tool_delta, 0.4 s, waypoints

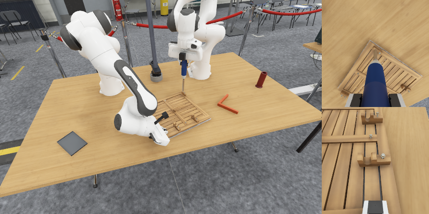R -11 674 579, 71 63 33, 43 -1 -90, 0. L 121 460 925, 0 100 0, 90 0 -45, 33. Camera 1467, -3 65 76, 100 5 0

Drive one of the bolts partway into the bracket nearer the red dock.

R494497505500500501501 L501500504500500500467
